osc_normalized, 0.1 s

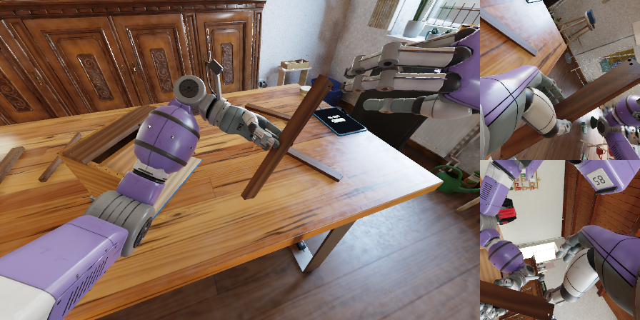R 446 -101 414, 55 74 -39, -47 66 59, 61, tips 15 9 124, 24 85 126, 6 85 125, -10 40 66. L 500 -8 276, -69 -72 -7, -64 56 53, 30, tips 15 -24 124, 23 -69 126, 6 -69 125, -10 -43 56. Base. Head 11 43. Camera 180 15 517, 72 14 -68, 18 -98 0

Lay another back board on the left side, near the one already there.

[-0.001, 0.002, 0.003, 0.000, 0.000, 0.000, -0.27, 0.000, 0.000, 0.000, 0.000, 0.000, 0.000, 0.000, 0.000, 0.000, 0.000, 0.000, 0.000, -0.066, -0.037, 0.071, -0.079, 0.109, 0.022, 0.68, 0.000, 0.000, 0.000, 0.000, 0.000, 0.000, 0.000, 0.000, 0.000, 0.000, 0.000, 0.000, 0.000, 0.000, 0.000, 0.000, 0.000]
